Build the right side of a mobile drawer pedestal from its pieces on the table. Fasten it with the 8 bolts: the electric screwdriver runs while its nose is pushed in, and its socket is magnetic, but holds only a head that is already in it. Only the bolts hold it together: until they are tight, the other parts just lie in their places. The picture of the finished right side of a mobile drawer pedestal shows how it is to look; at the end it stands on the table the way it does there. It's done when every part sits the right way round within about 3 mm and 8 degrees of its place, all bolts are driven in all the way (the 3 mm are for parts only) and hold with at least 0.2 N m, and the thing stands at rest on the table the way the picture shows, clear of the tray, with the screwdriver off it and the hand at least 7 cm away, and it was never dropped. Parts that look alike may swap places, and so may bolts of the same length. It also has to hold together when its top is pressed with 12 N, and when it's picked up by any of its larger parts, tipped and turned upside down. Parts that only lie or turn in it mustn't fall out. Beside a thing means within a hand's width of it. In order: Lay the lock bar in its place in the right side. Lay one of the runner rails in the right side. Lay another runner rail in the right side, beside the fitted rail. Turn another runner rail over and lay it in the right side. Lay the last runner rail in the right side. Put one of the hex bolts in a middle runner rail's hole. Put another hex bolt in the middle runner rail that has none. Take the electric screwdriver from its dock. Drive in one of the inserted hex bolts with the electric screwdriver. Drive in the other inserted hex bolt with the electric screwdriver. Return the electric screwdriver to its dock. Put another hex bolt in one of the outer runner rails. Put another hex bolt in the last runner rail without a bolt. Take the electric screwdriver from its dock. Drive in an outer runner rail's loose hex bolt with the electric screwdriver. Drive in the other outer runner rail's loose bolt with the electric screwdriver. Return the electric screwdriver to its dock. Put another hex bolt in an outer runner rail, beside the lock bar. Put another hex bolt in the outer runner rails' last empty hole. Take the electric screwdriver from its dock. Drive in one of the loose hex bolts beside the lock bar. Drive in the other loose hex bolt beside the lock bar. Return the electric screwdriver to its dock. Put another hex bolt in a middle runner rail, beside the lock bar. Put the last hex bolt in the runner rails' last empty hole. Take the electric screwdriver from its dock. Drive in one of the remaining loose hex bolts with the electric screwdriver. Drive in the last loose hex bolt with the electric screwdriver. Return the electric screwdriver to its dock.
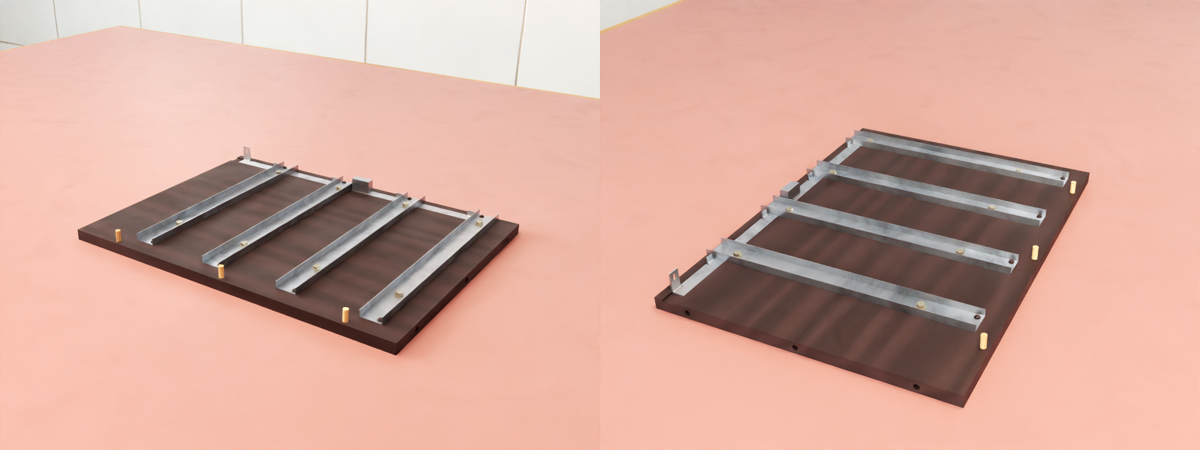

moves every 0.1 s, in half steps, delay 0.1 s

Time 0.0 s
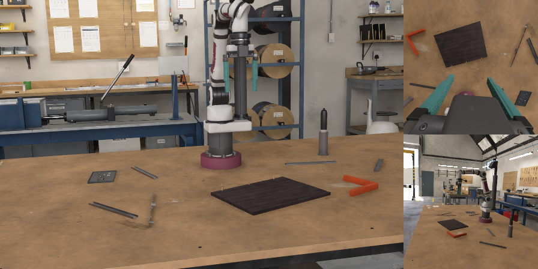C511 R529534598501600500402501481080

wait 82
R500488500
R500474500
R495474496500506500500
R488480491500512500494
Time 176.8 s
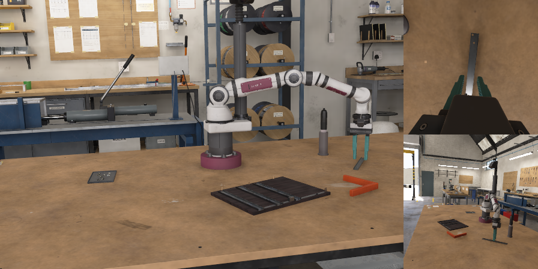C511 R656612676500600501588501453031

R500514500
R500516500
R500514500
R500510500500500500469
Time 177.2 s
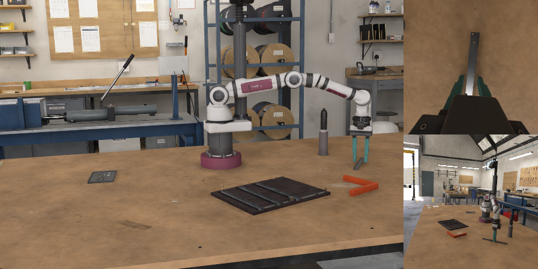C511 R656615676500600501588501453031

hold
hold
hold
hold
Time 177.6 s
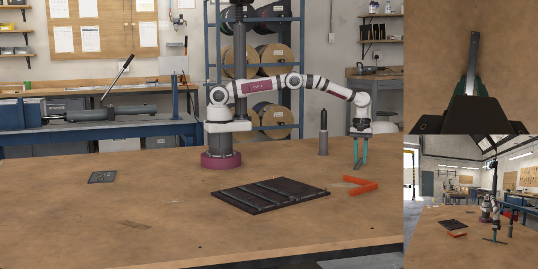C511 R656616676499600501588501453018

hold
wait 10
R500496500
R500486500
R497476497500502500500
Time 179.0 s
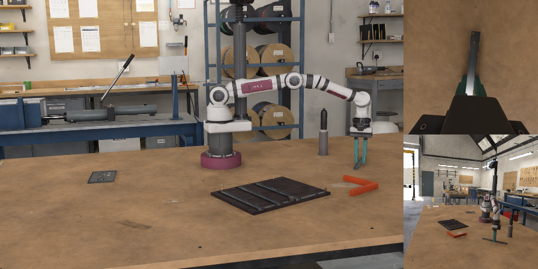C511 R656615676500600501588501453017

R491464490500506500500
R480462478500512500500
R464468459499522502500
R450478445499528502500
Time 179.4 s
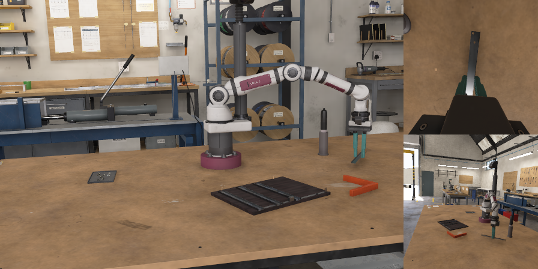C511 R653608672501600501585500447017

R444484439499534502500
R441486435499536502500
R438488437499536502500
R439488439499536502500
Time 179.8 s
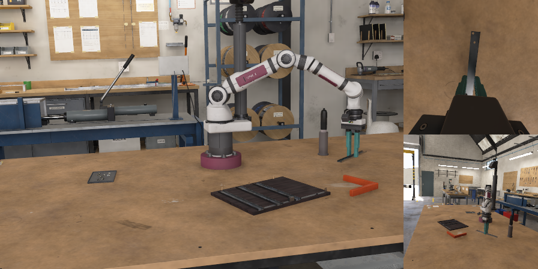C511 R641605658501600501569500427017

R441490442499538502500
R442492444499538502500
R441492446499536502500
R442494449499536502500
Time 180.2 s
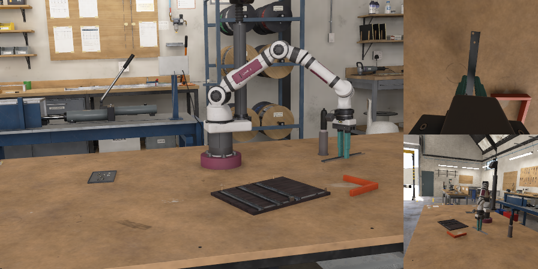C511 R627602644502600501543500410017

R443494451499538502500
R445494452499538502500
R446496455501536503500
R446498455501536503500
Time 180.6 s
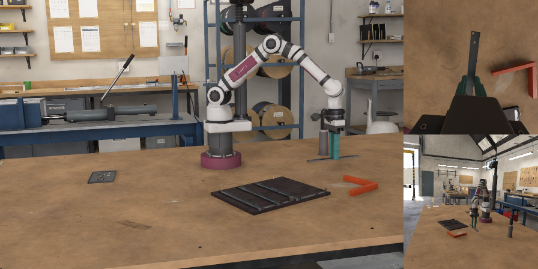C511 R615601633501600501517500401017

R448500455499538502500
R450500458499538502500
R450500458499536502500
R450500458499536502500
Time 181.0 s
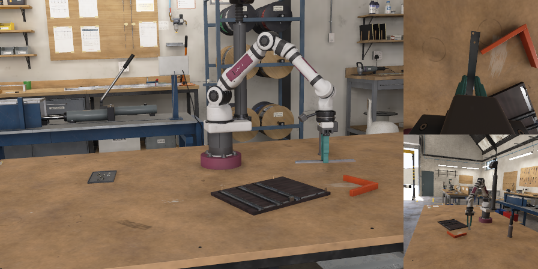C511 R605601624501600501492501400017

R451502458499536502500
R451504460499536502500
R453504461499538502500
R455504460499538502500
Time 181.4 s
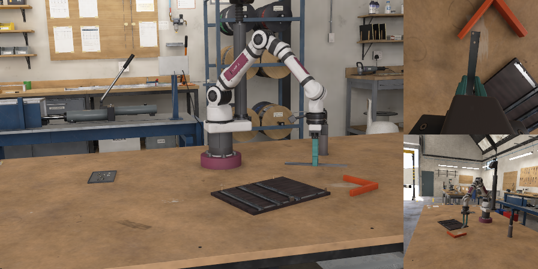C511 R594601615501600501465501406017

R455506460497536501500
R455508460497536501500
R455508460500536500500
R454508462500536500500
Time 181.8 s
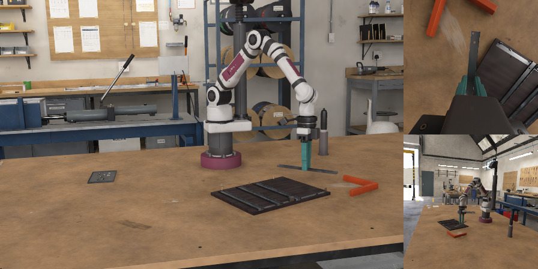C511 R584603606501600500440500420017

R453510459499536502500
R455512460497534501500
R460514464497532501500
R468518471500526500500
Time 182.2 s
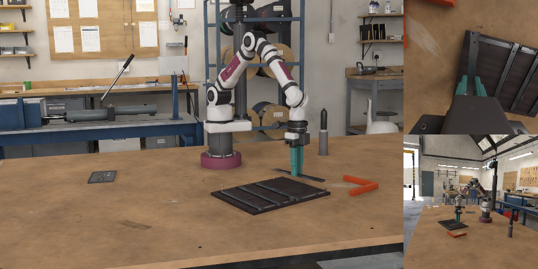C511 R574605597501600500421501439017

R479524482500516500500
R491524490497508501500
R495520496
R498514499500500500500
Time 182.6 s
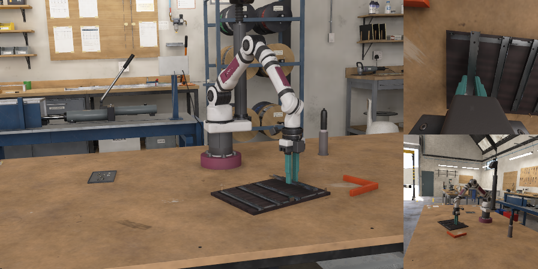C511 R570611593500600499415500448017

hold
hold
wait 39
R500502500
R502506501502500501500
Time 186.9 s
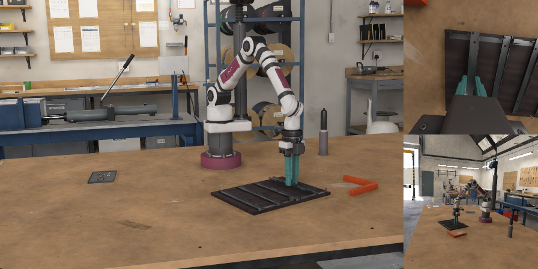C511 R570612593501600499415500448017

R502508501
R500506500
R500504500
R500504500
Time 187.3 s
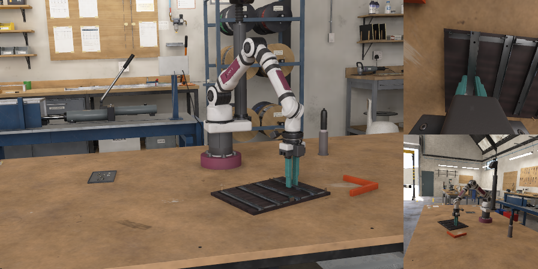C511 R570613594500600500415500448017

R500504500
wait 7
R500502500500500500514
R500502500500500500510
hold
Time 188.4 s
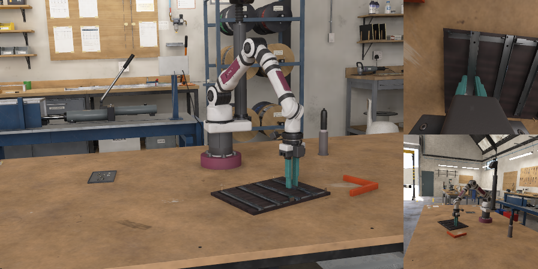C511 R570614594500600500415500448017

hold
hold
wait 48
R500496500
R500484500
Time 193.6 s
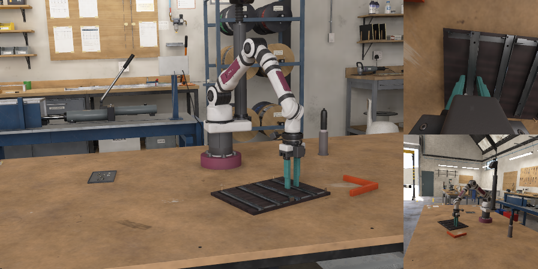C511 R570614594500600500415500448027

R496470499
R483462494
R465464491502502501503
R441472487502504501500
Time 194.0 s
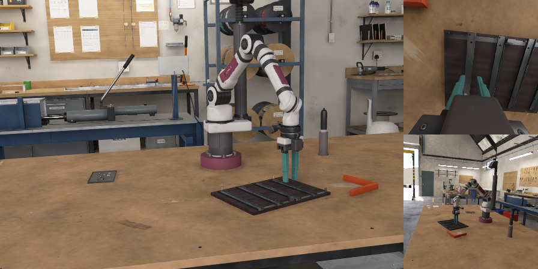C511 R567607593501600500415500448027

R423482482500506500500
R415488483500506500495
R412490484499504502494
R411490486499504502500
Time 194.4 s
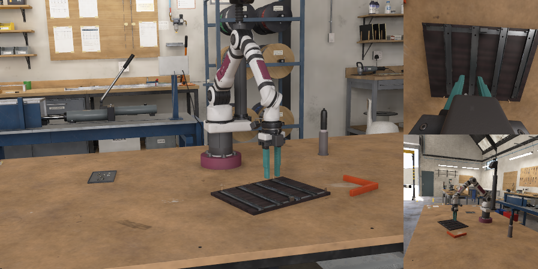C511 R551603589502600500413501451024

R412490491501506503500
R413490493501506503500
R414492496499504502500
R415494498499504502500
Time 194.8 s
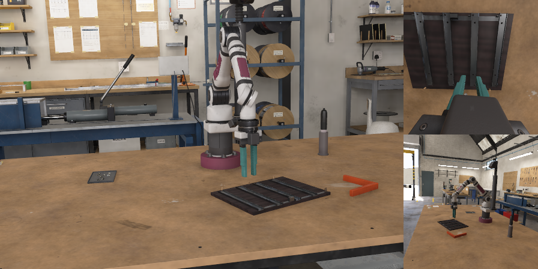C511 R529601586502600500411502455024

R415494500501506503503
R414494502501506503500
R415494505500506504497
R416496507
